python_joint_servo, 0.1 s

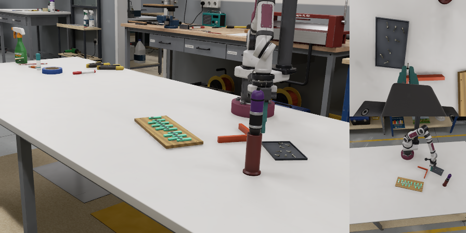R joints -41 35 113 -6 32 -25, 291 257 813, 4 6 -100, 82 -57 0, 6. Camera 1346 1030 1213, -64 -71 -27, -75 66 2
arm.servo_j([-0.709, 0.617, 1.969, -0.099, 0.566, -0.435])
arm.gripper.move(0.006)

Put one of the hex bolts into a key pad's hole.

arm.servo_j([-0.631, 0.631, 1.865, -0.262, 0.851, -0.540])
arm.gripper.move(0.003)
